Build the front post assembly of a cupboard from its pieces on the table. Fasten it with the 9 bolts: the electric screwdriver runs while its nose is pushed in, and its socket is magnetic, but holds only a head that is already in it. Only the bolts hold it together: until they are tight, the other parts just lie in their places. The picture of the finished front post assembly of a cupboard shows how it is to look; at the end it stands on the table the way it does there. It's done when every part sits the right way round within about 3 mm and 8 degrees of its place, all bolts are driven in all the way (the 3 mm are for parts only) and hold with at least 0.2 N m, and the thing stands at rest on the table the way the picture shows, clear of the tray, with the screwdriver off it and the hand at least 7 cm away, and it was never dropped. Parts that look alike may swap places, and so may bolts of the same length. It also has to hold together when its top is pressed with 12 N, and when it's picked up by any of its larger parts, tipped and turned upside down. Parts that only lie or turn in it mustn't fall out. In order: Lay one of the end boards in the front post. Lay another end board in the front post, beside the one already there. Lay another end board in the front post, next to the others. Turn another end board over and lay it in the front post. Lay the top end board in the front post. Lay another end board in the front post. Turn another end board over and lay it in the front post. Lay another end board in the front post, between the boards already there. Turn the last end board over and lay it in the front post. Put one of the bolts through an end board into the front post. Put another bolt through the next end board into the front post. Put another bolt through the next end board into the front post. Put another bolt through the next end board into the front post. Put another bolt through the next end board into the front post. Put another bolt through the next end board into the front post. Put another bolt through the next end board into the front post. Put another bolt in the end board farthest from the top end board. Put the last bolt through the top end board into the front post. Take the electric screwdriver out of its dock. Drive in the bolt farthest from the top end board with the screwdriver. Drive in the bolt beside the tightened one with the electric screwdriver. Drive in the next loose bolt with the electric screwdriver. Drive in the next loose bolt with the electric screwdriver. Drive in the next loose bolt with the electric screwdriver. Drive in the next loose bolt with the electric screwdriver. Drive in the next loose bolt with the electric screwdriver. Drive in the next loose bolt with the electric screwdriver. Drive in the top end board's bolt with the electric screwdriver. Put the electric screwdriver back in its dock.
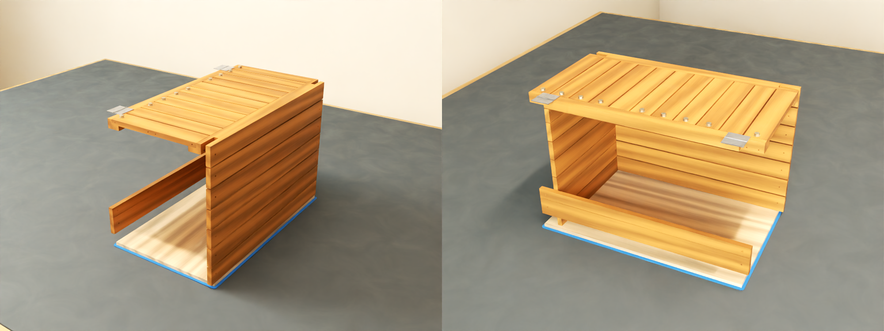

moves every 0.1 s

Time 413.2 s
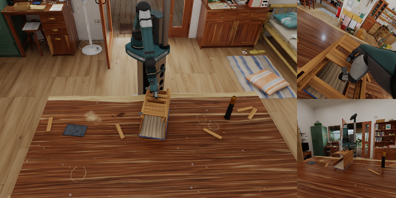C544 R517769537525597497488500401013t518526607i518563609m507545563e492653625

R500500500
hold
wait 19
Ri501493496
hold
R500500500500501499500
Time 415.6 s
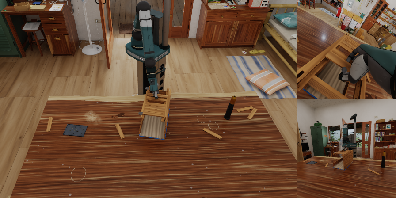C544 R517769537525597497488500401013t518526607i518563608m507545563e492653625

hold
R500500501i501494497
hold
hold
R500500500
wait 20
R499500500
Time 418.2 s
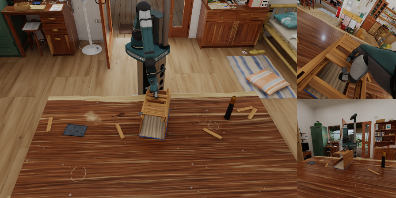C544 R517770538525597497488500401013t518526607i518563608m507545563e492653625

R498500499
R497500499
hold
hold
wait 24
Rt500502499i501496498
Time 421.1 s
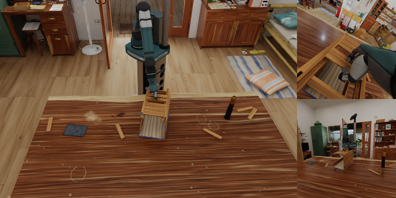C544 R516770537525597497487500401013t518526607i518563608m507545563e492653625

Rt500501500i500499500
R500500500500500500500t500498500i500502500
Rt499495501i499504500
R500497501t500499500i500501500
R500492502t499495500i499508500m500499504
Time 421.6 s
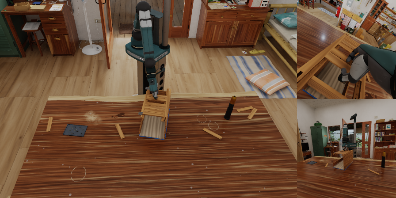C544 R516769537525597497487500401017t517523608i517566608m507545563e492653625

R500488502t499497499i499508500m500499506
R500488500i499507499m500500506
R500490499m500500506
Rm500500505
Rm500500504
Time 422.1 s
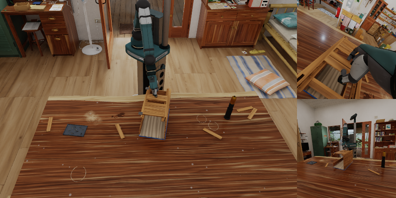C544 R516764537525597496487500401024t517520607i516574607m507544572e491651628

hold
hold
hold
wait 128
R497495493
R493489484499501501500i500501500
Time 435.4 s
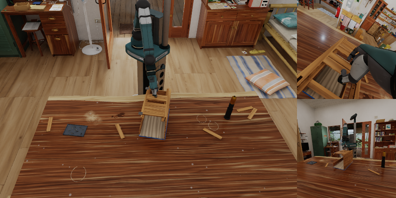C544 R516763535525597496487499401024t517520607i516574607m507544574e491651628

R488484475499502501500
R484479468498502501500t500499500i500501500
R481477464498502502500
R478477463498502502500t500498500i500501500
R475481463497503502500
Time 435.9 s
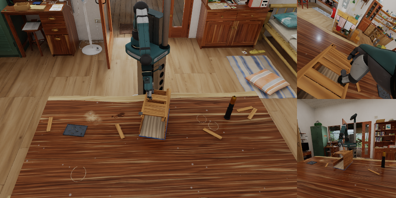C544 R506752518521597493483496401026t517518607i516575607m507544574e488653624

R470486463497504502500i500501500
R466496464497504502500
R464506464497504502500i500501500
R463515467498504502500
R463522472498504502500
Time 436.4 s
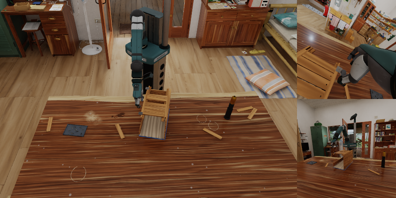C544 R488754499517598488476492403028t517518607i516576607m507544574e483662613

R462526477497504502500
R461528480497504502500t500499500
R459528481498505502500
R459528481498505502500i500501500
R461530483498504502500t499500500
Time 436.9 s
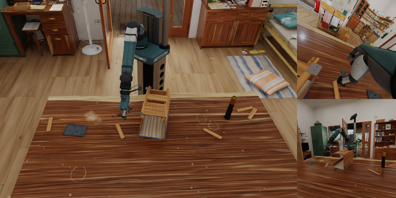C544 R467768488513598484469488406029t517517607i516577607m507544574e475676602

R463533485498503502500
R471540487498502503500
R482547490498500503500
R493550495498499503500
R502551499498498503500
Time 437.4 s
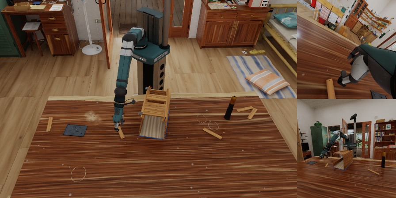C544 R456792483508598481469485406029t516517607i516577607m507544574e469694594

R507549500498497503500
R509547501498497502500
R508540501498497502500
R507533501498497502500
R505523500
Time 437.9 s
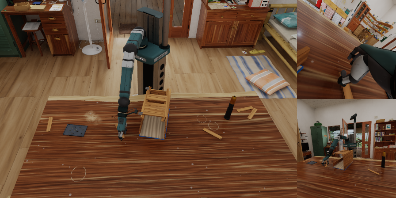C544 R460814483505598479475481405029t516517607i516577607m507544574e470710589

R502517500
R501512500
R500510500
R493506497500501500500
R484503493500502500500
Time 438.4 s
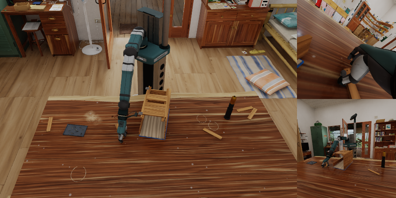C544 R459819482505598479474481405029t516517607i516577607m507544574e470717589

R476500489500503500500
R472501489500504500500
R469501491499504500500
R467500494499504500500
R470499497500504500500
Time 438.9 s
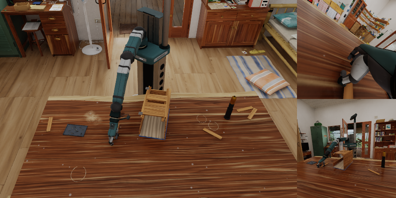C544 R443819478504598479467481407029t516517607i516577607m507544574e464726590

R478500499500503500500
R492500502500501500500
R506500506502500499500
R511499510505500498500
R510500514509500497500
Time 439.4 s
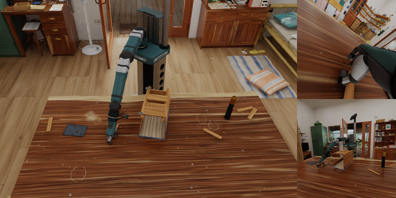C544 R443819481506599484465487407029t516517607i516577607m507544574e463725590

R510501518512501496500
R510499520513502495500
R510499519513502495500
R508500516512501496500
R506500512509501497500
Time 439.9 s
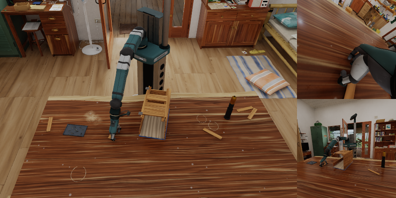C544 R448819491514599505463510408029t516517607i516577607m507544574e464719590

R505499508507501498500
R498499506504501499500
R488499505502502500500
R479499505500503500500
R474500505500504500500
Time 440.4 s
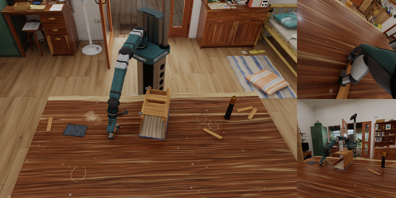C544 R443819494515598509459514410029t516517607i516577607m507544574e462717590

R472500508500505500500
R470501512500505500500
R470500516500505500500
R471500520500505500500
R476500523500505500500
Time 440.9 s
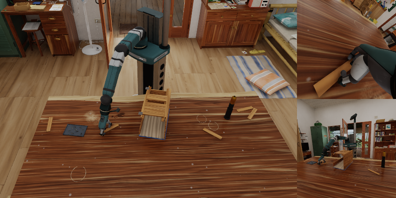C544 R428819503516598507451515414029t516517607i516577607m507544574e455713593

R480500525500504500500
R484500527500504500500
R487499528500504500500
R490499530501503500500
R493500532501502500500
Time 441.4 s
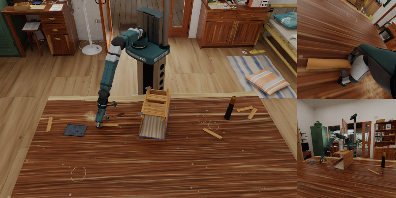C544 R422819518517598506445514417029t516517607i516578607m507544574e450702597

R497500531501502500500
R500501529500502500500
R502501523
R504500517
R507500506499499501500
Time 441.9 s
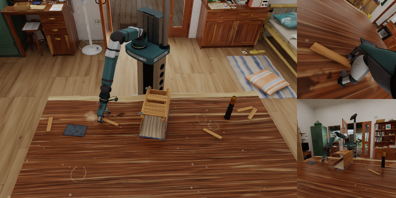C544 R423819530516598505444514419029t516517607i516578607m507544574e449693600

R511501495497497502500
R514501488496495503500
R515501486495494503500
R516501487495495503500
R517501488495495503500
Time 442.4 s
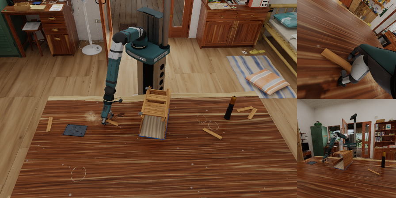C544 R430820523511599498451504413029t516517607i516578607m507544574e453694598

R513503492496496502500
R508505495497498501500
hold
R502501499
hold
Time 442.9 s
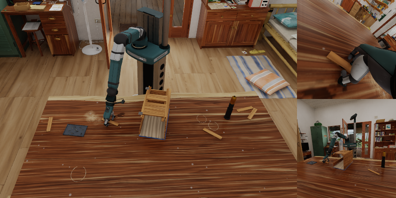C544 R433821521509599495453500412029t515517607i516578607m507544574e455696597

Rt501499500
hold
hold
Rt501499500
hold
Rt501499500
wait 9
Rt501498500
Rt501501500i500497500
R499502501t502512500i501488500
Ri501488500
R499501501t501511500i501489500
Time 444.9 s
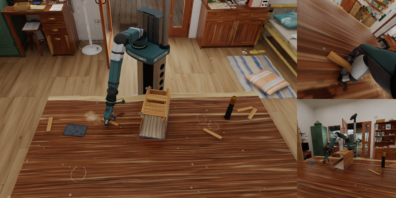C544 R433821521509599495453500412016t517524607i517568608m507544574e455696597

Ri500495500
Rt499498500i500500499
Rt499494499i501498498m500500499
Rt499496499i501496498m500500497
Rt500499499i501495498
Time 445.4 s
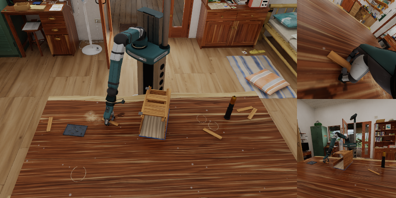C544 R433821521509599495453500412015t517523606i518564607m507544573e455696597

Rt500504499i500494499m500500497
Rm500500497
Rt500504499i501494499m500500497
Rm500500497
Ri501493497m500500497
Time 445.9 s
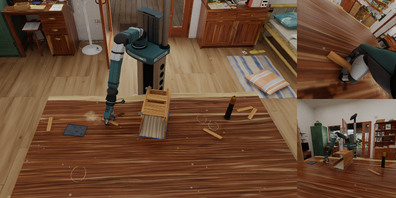C544 R433821522509599495453500412013t517525606i518563608m507544568e455696597

Rm500500497
Rm500500497
Rm500500497
Rm500501498
hold
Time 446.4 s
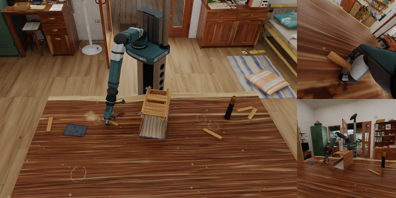C544 R433821522509599495453500412013t517525606i518563608m507545563e455696597

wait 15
R499499499
R499496499
R499493500
R500488500
R501484500
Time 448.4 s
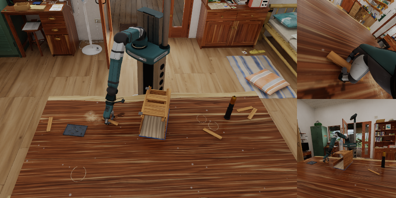C544 R433818521509599495453500412013t517525607i518563608m507545563e455693598

R503479499500499500500t499503499
R506472496
R510465493500499500500
R515459491500498499500
R518456489500498499500
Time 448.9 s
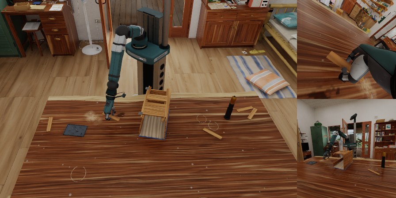C544 R437802519510599495455500411013t517526608i518563608m507545563e459682602

R518455488500498499500
R517455488500498499500
R517454488500498499500
R518455489500498499500
R521456488499498499500i502492496
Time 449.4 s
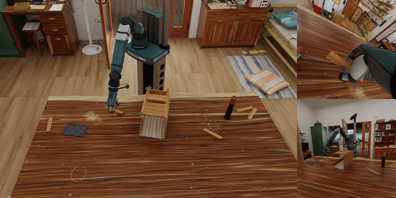C544 R446777512512599495458500409013t517526608i518563608m507545563e466670608

R525461486499497499500
R531468484500497498500
R536476481500496498500
R540483480499496498500
R543490480499496498500
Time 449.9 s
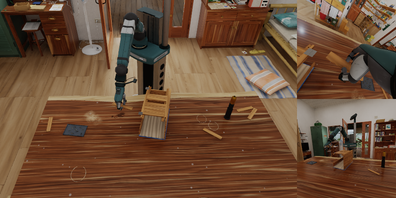C544 R462762503515599494464500407013t517526608i519562608m507545563e473666610

R546495482499496497500t498503497
R547499483499495497500
R547500484499495498500
R548500485499495497500
R550500487499496497500
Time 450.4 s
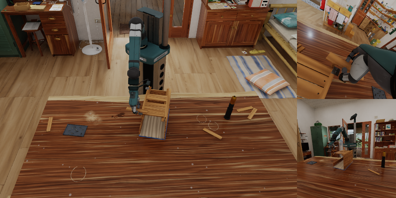C544 R487760493520598494472500404013t516526607i519563608m507545563e482672605

R549500489500496497500t500503498
R543501492500496498500
R534502494499497498500
R525503496499498498500
R517505499
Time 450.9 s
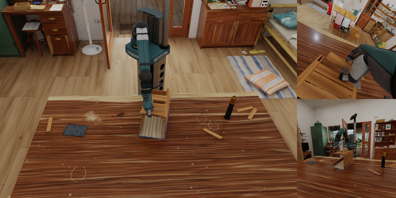C544 R507761488524597495478501402013t517526607i519562608m507545563e489677601

R508510500
R502510500
Ri500493497
R500501501
hold
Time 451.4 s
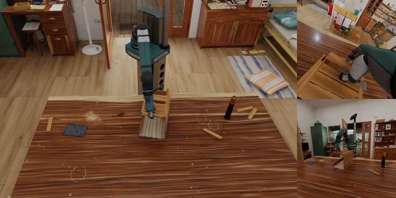C544 R509765488524597495479501402013t517526607i518563608m507545563e490679600

hold
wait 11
Rt499503497
hold
hold
hold
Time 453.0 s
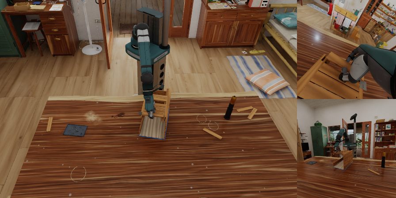C544 R509765488524597495479501402013t517526607i518563608m507545563e490679600

hold
hold
Rt499502498
hold
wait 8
Ri501492496
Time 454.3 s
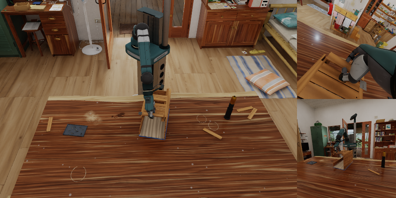C544 R509765488524597495479501402013t516526607i518563608m507545563e490679600

hold
hold
R500500500500499501500
R501501500500498501500t499503498
R502502500500498502500
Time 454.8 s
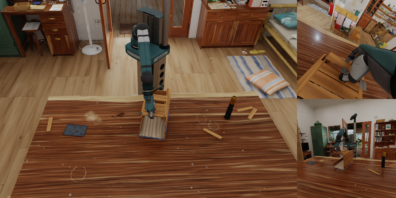C544 R509765488523597496480500402013t516525607i518562608m507545563e490679600

R502504500500498501500
R501506500
R500506500
R500505500
R500505500
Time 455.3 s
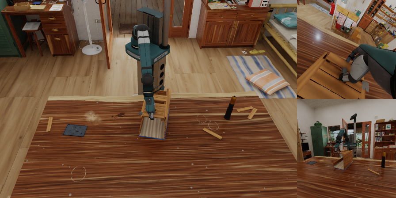C544 R510768488522597496482500402013t516525607i518562608m507545563e491681599

R500505500
hold
hold
hold
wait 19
R500500500500501499500
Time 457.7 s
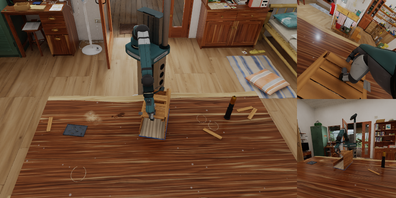C544 R510769488523597496482500402013t516525607i518562608m507545563e491681599

R500499500500503498500
hold
hold
R499500500
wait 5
Rt500503498
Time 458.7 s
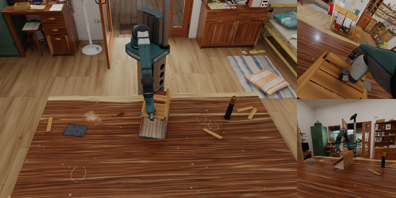C544 R510769488524597495479501402013t516525607i518562608m507545563e491681599

hold
hold
hold
hold
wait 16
R498500501
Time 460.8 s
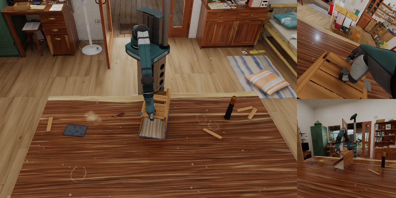C544 R510769488524597495479501402013t517525608i518562608m507545563e491681599

hold
hold
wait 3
Rt499503497
hold
hold
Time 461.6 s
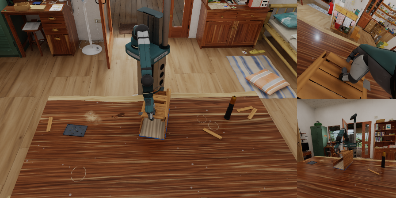C544 R509769488524597495479501402013t517525607i518562608m507545563e491681599

Rt499503498
hold
hold
hold
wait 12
Rt499502499i501494497
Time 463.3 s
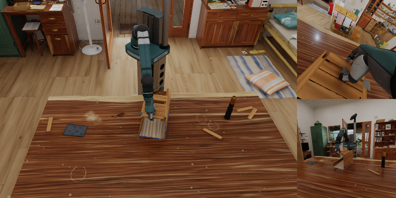C544 R509769488524597495479501402013t516525608i518562608m507545563e491681599

Rt500501499i501497499
Rt500499500i500501500
R499500501t500497500i500503500
Rt500499500i500501500
R500495500t500495500i499508500m500499502
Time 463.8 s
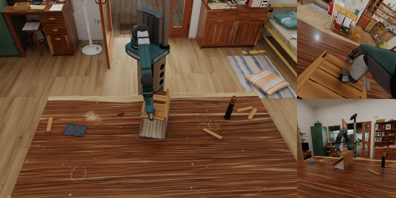C544 R509769488524597495479501402016t516523608i518564608m507545563e490681599

R500489500t500499499i499506500m500499506
R500486500t500497499i499508500
R500487500t500499499m500500506
R500492500m500500506
R500497500
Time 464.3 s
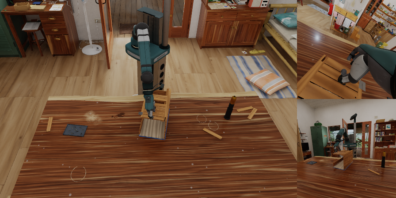C544 R509763488524597495479501402023t516520606i517573608m507544572e490678600

hold
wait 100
R500499500
R498493500
R495486500500501500500
R483485500500503500500
